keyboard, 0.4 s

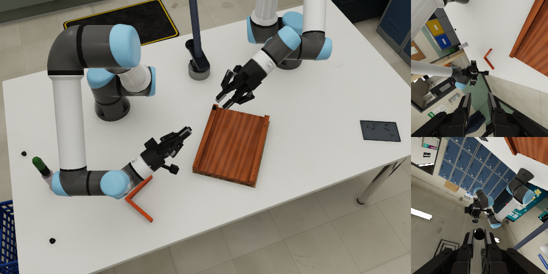R -73 976 655, 78 -31 55, -33 54 78, 17. L 65 907 744, -71 50 -49, 64 75 -17, 30. Camera 1228, 0 83 55, 100 0 0

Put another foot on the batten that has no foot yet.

R> d66 r24 w38 i8 q1 l6 x17
